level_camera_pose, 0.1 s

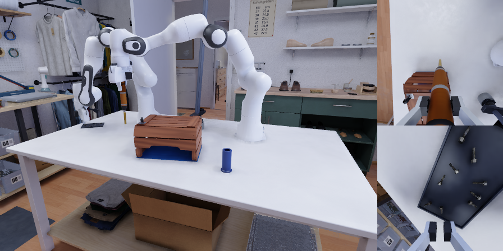R -754 428 1538, -11 99 13, 62 17 -77, 10. L -350 150 1184, -2 100 0, 17 0 99, 31. Camera 468, 0 29 96, 100 1 0
R311607634489599513562517423010 L412537546498600500517500599031

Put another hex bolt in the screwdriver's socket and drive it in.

R311609634489599513563517424010 L412537546498600500517501599000
